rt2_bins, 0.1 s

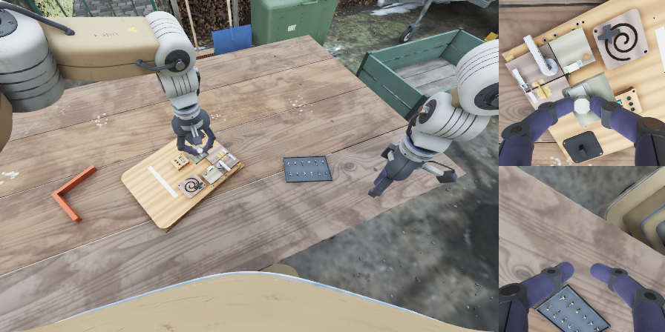R 338 -322 116, -1 0 -100, -77 64 0, 16, tips 0 -16 146, 0 16 146. L 464 143 102, -1 1 -100, -40 91 1, 12, tips 0 15 145, 0 -14 146. Base. Head 0 57. Camera 93 -2 591, 54 0 -84, 0 -100 0

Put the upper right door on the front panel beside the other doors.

0 128 128 128 128 128 128 224 128 128 128 128 128 128 128 128 123 126 128 127 255 128 128 128 128 128 128 128 128 128 128 128
